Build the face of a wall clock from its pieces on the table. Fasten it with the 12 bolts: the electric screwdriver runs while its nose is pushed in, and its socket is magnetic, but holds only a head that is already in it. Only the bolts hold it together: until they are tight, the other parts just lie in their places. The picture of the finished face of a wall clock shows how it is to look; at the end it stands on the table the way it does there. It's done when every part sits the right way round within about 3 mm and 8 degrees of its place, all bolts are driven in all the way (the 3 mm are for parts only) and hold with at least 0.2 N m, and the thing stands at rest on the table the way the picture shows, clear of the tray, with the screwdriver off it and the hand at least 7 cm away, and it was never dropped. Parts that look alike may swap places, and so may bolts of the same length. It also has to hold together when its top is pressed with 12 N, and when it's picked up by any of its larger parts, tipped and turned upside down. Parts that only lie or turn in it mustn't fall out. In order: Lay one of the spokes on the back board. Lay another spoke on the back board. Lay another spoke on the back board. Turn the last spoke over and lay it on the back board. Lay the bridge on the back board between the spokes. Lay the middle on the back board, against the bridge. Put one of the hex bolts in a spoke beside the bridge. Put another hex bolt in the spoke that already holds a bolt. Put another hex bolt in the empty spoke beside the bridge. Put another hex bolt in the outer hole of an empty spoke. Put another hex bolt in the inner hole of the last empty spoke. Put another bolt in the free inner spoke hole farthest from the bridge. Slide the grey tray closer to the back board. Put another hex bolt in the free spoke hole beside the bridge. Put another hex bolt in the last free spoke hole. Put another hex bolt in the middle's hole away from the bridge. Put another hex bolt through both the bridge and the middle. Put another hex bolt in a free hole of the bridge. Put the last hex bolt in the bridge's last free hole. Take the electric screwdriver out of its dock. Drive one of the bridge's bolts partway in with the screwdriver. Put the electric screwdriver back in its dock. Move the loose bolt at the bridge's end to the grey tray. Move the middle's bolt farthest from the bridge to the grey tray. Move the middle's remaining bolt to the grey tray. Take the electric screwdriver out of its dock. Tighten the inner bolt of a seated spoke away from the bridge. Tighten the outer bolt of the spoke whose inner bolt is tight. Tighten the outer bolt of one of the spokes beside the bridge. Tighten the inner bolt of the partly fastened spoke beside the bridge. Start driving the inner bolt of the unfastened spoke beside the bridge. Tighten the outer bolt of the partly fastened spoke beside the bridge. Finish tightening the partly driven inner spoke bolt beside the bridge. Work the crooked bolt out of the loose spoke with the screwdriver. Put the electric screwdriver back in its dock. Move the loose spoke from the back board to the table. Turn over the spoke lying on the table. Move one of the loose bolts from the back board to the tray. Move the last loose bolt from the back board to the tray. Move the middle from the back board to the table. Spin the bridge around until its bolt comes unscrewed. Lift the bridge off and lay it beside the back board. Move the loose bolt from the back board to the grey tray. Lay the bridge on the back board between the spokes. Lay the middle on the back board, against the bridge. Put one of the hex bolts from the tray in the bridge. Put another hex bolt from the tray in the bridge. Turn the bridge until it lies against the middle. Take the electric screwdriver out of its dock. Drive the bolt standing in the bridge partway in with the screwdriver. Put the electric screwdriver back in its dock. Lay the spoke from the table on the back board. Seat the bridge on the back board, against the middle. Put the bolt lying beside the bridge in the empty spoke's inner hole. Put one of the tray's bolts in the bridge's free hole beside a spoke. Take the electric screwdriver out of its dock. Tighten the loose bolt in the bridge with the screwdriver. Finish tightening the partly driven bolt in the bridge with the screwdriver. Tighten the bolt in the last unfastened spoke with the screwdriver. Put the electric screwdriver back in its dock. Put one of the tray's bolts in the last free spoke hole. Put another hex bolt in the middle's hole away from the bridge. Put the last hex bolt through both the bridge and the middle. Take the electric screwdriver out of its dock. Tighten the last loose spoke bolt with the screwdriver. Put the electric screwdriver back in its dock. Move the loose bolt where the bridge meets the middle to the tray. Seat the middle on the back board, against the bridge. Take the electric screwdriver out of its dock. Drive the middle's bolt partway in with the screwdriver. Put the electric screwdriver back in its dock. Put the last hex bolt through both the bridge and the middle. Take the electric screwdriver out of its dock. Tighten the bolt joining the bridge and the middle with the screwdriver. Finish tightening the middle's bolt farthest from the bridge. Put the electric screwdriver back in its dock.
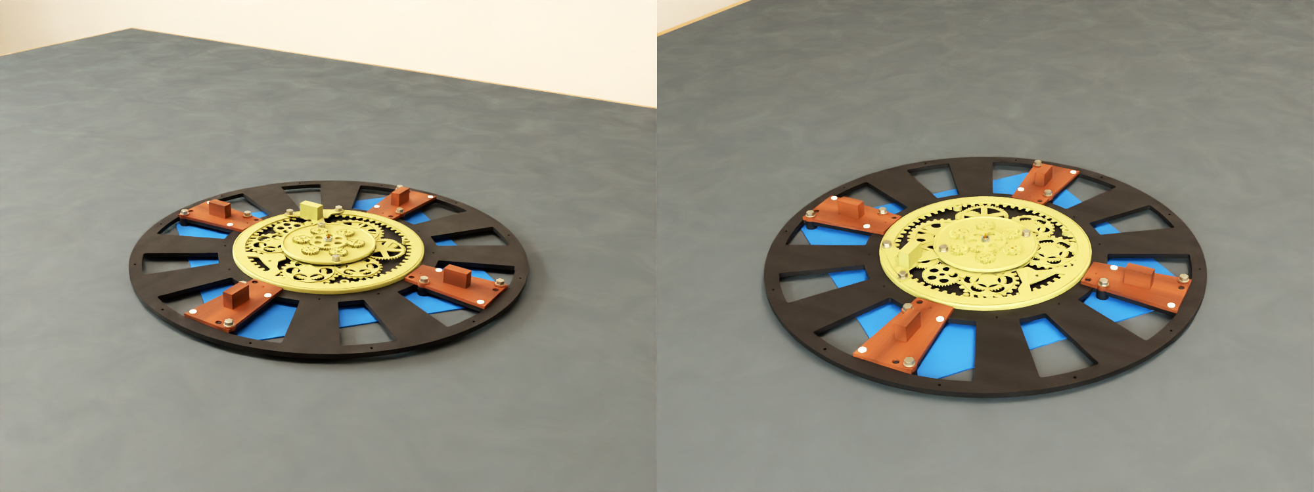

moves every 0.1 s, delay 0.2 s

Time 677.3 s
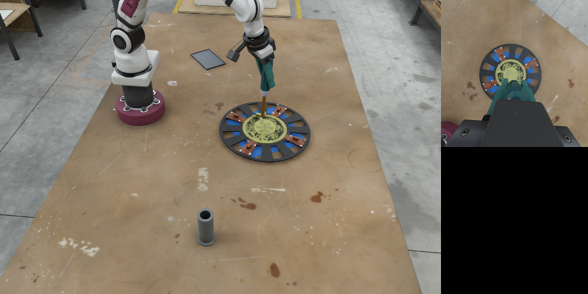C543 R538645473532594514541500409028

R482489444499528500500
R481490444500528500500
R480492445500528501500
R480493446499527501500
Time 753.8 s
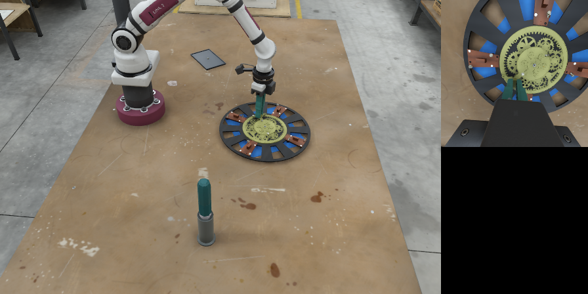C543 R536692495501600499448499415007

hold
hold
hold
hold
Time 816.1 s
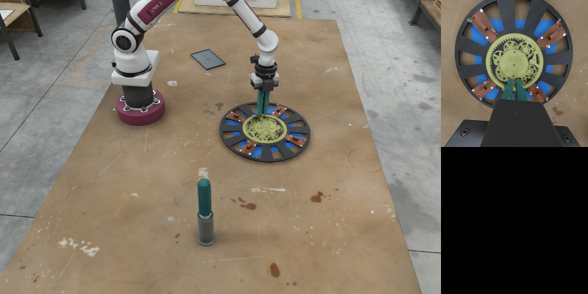C543 R537685490500600492404498474006

R475503557516494510500
R475503558516494510500
R476503557517494510500
R476503557517494510500
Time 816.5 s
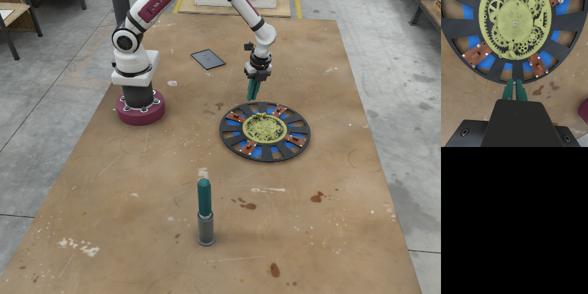C543 R528684511486599509407491465006

R475502559518494509500
R476501560518494509500
R477501559518494509500
R477501558518495508500
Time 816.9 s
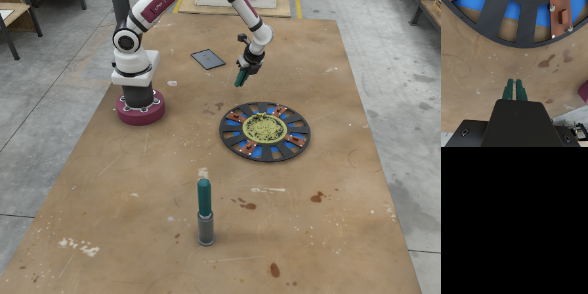C543 R517685535472591529412487454006

R476501557519496508500
R476501556519496507500
R476501556519496507500
R477501555518496507500
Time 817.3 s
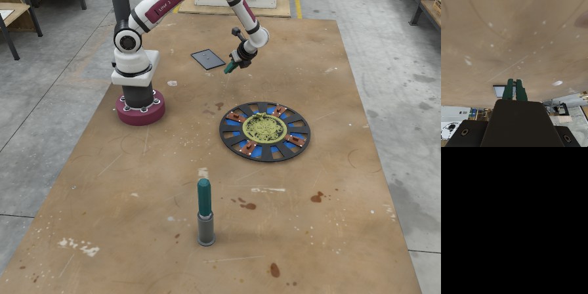C543 R507686559458578546418489444006

R478501553518497506500
R482506544515498505500
R488513532511499504500
R494517517507500502500
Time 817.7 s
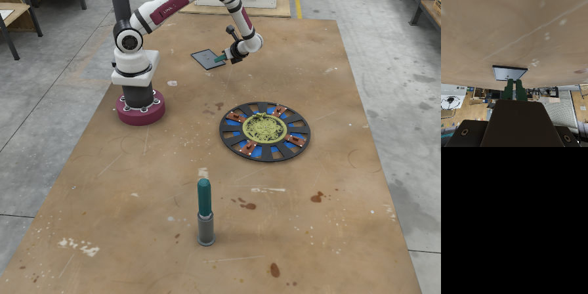C543 R497687581448560560422496437006

R498518506
R500514500
R500509499
hold
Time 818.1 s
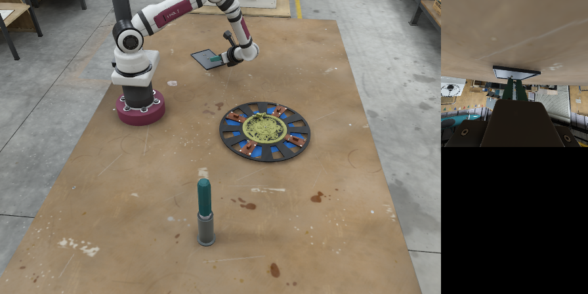C543 R494692590445552565424499436006

hold
hold
hold
hold
hold
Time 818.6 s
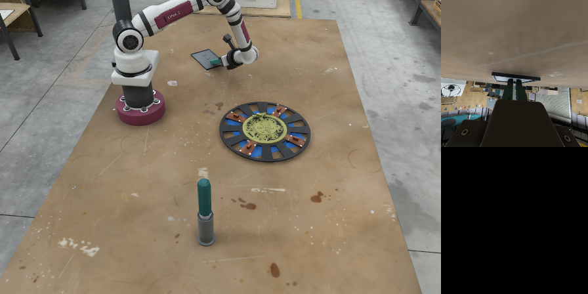C543 R494695590445552566423500436006

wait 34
R500500500500500500505
hold
hold
hold
hold
hold
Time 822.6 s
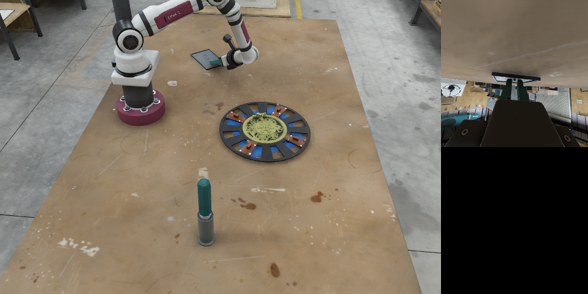C543 R494695590445552566423500436011

hold
R500498500
R500493500
R500487497499500500500
R500482492498500500500
R500481480496500500500
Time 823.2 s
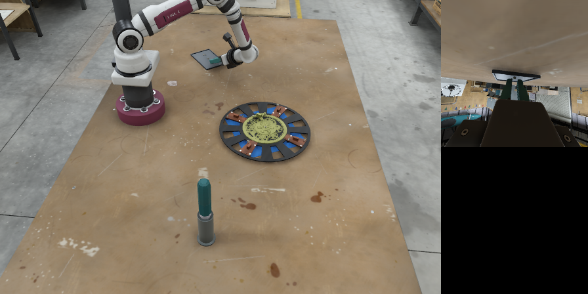C543 R494693589445552566423500436011

R499483465493501500506
R500485452490502499500
R500487446488502499500
R500488444487502500500
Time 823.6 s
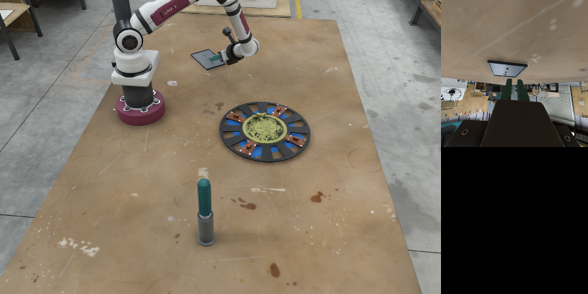C543 R494686579447557563422496438012

R499489443487502500506
R498489443487502499500
R498489444487502499500
R498489444487502499500
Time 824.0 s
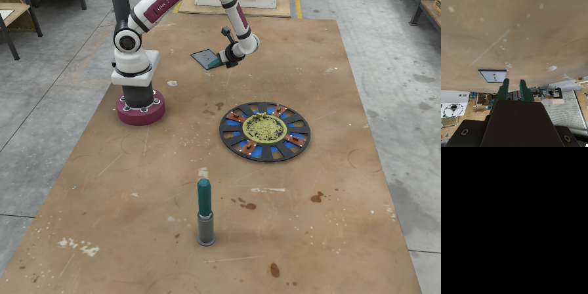C543 R495680555451568555419487443023

R497489443487502499506
R497488443487502498500
R498487444487503498500
R499487443487503499500
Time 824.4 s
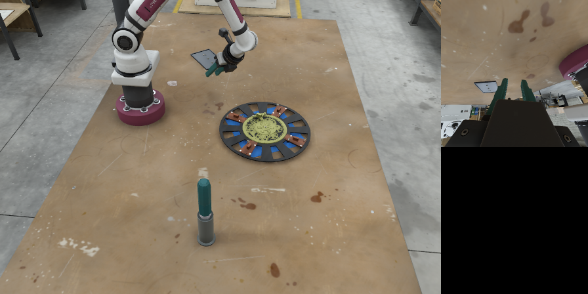C543 R494676535455577546416482449029

R498487442487503499506
R498488441487503498500
R499489442487503497500
R499488442487503498500
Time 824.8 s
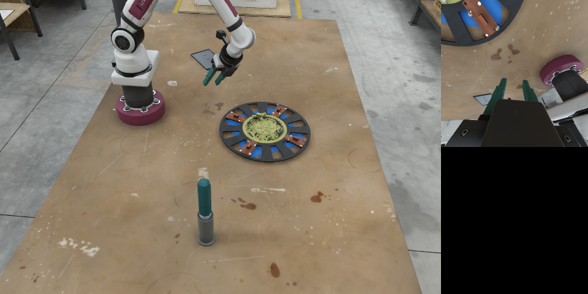C543 R494670511461585534413477457035

R500487442487504498505
R500487442488504497500
R500486443488504497500
R499486443487504497500
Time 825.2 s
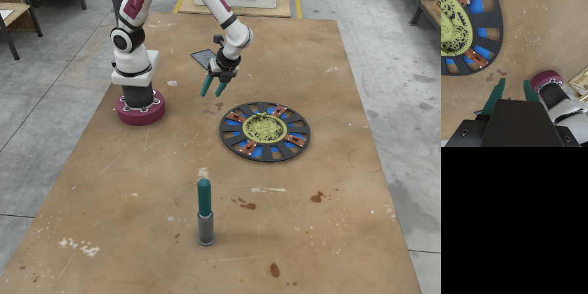C543 R494664485467592521409475468040

R499487442487504496506
R499487441488504496500
R499488441488505496500
R499488441488505496500
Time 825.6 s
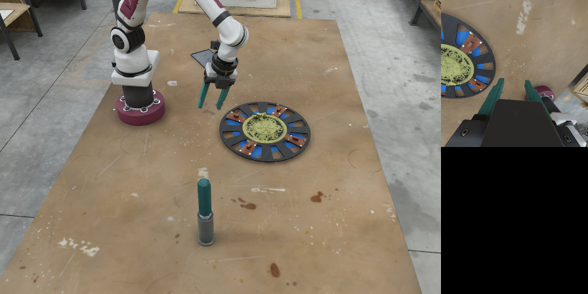C543 R494658461474596508405476478046

R499487440488504496506
R499486440488504495500
R500486440488505495500
R500485440488505495500
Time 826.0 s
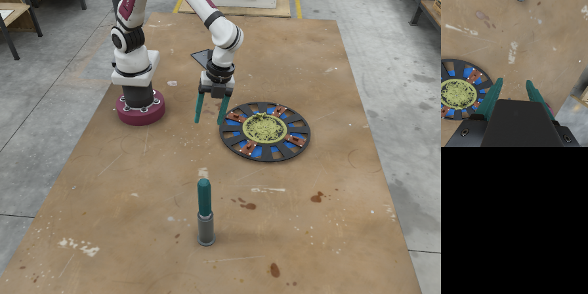C543 R494654440480598497403479487052

R500486441488505494510
R500486442488505494500
R500486442489505494500
R500487442489504494500
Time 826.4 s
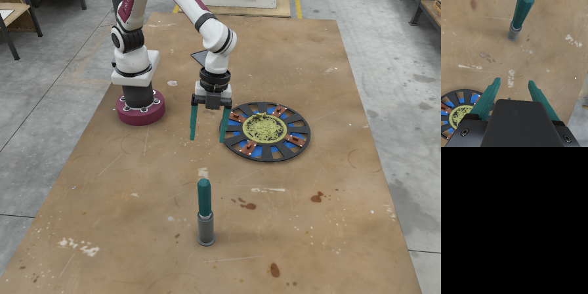C543 R494648416487598483401486497062

R499487443489504494500
R499489452490504495500
R499491466493503496500
R500495480495501497500
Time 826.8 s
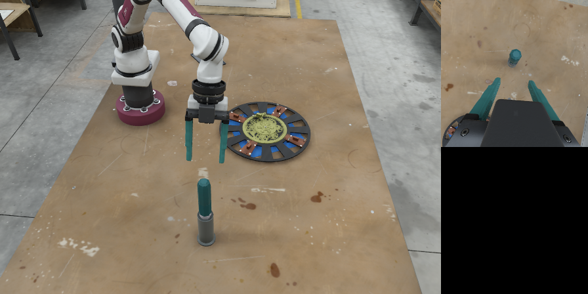C543 R494641390494595470400496506062

hold
hold
hold
hold
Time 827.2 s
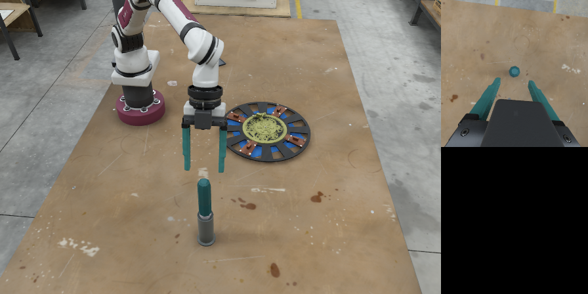C543 R494640383497594465400500508062

hold
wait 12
R500505498500498500500
R500512495500494500489
R500522492500490500500
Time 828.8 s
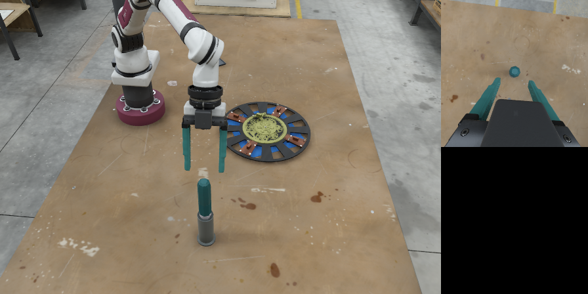C543 R494640383497593464400500508062

R499531488500485500484
R499536487500484500500
R499536487500485500500
R500531488500489500500
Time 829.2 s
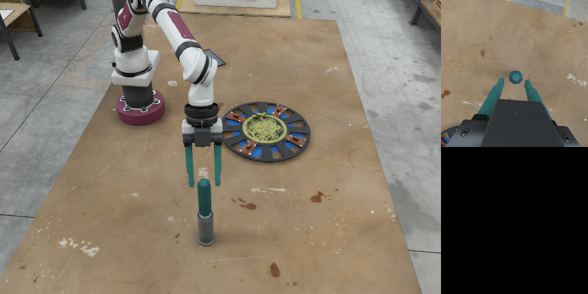C543 R493650379503594465400499491046

R501525491499494500500
R501517494
R501510496499500500460
R500504498500500500460
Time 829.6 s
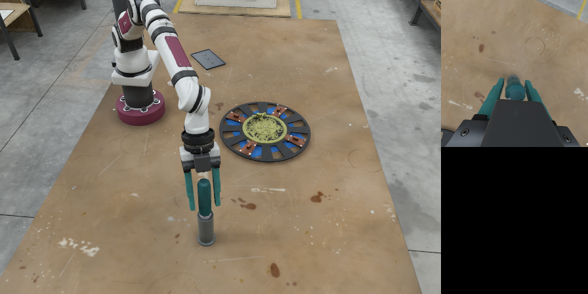C543 R494663375507594465403499478046

R500501499500500500460
R500500500500500500468
R499500500500500500500
hold
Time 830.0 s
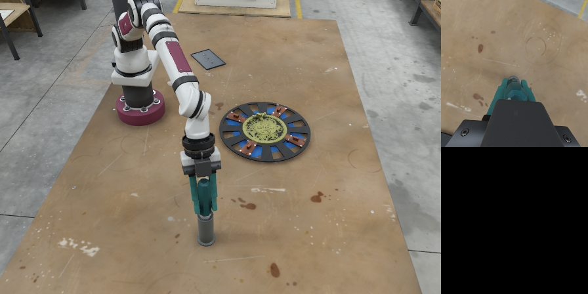C543 R494664374507594465402499478028

hold
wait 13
R500497500
R500492500
R500482500
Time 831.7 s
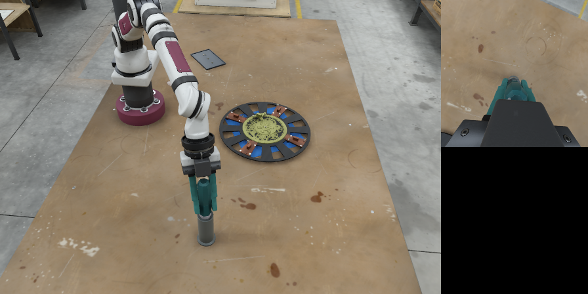C543 R494664374507594465402500478028

R500471500
R501462499
R501457499
R500455500
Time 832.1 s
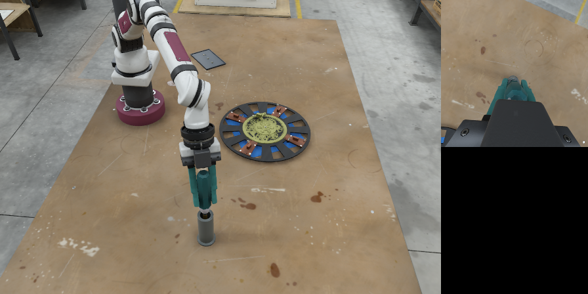C543 R494656374507594465402499478028

R500458500
R500468500
R500479500
R500489500
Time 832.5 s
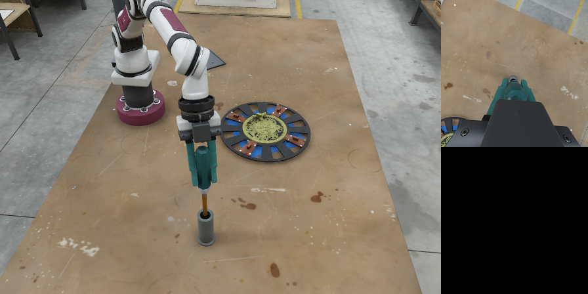C543 R494638374507594465402499478028

hold
hold
hold
hold
hold
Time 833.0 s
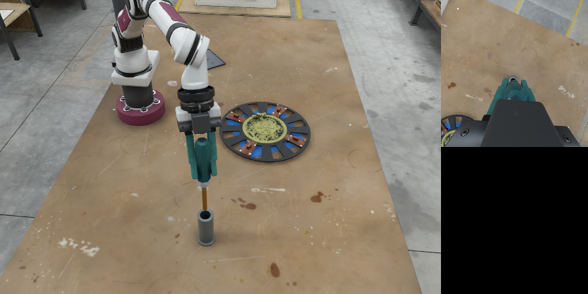C543 R494635374507594465402499478028

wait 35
R503500503500499500500
R509500508500496500500
R518502517500491500500
R528504526500487500500
R534506532500483500500
